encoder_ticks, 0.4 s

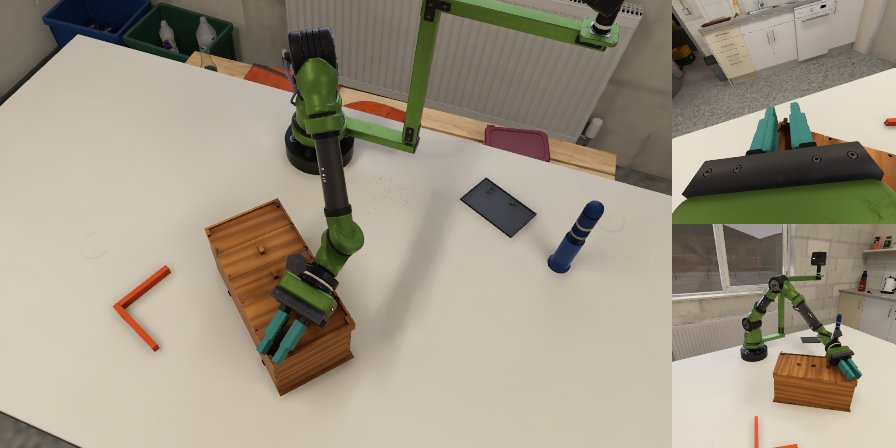R joints -19 36 11 102 -137 57 -56, 586 158 174, 94 -20 -29, -21 -98 0, 20. Camera 871 370 1014, -54 -20 -82, -36 93 1
1828,2463,2170,3211,490,2702,1413,20

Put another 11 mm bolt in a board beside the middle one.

1823,2433,2183,3204,551,2684,1377,20
